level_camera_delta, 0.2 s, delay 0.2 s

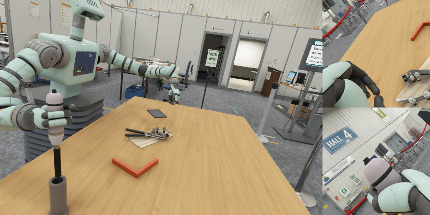R -164 166 396, 94 -12 33, 32 -9 -94, 0, tips 31 55 86, 16 28 61, 5 28 61. L 94 287 986, -19 98 -12, -55 0 84, 0, tips 14 -32 90, 15 -47 92, 5 -36 62. Base. Camera 449, 4 30 95, 99 -14 0

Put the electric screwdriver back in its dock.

R499506497499501501500t497507495i502508481m500512486 L500500500500500500501t500500500i500500500m500500500 B500500500
